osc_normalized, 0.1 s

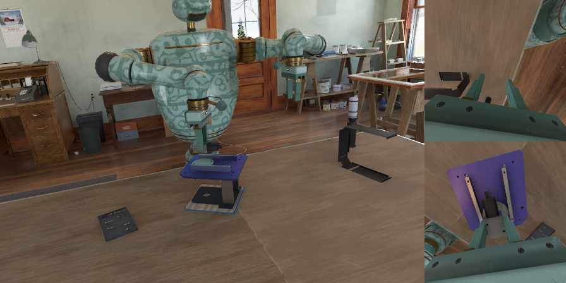R 504 -96 198, 1 0 -100, 85 -53 1, 35. L 358 320 273, 0 -1 -100, -100 0 0, 46. Base. Camera 1405 -281 537, -91 22 -34, 27 96 -9

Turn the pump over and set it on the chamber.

[0.001, 0.003, -0.053, 0.000, 0.000, 0.000, 0.55, 0.000, 0.000, 0.000, 0.000, 0.000, 0.000, 0.16, 0.000, 0.000, 0.000]
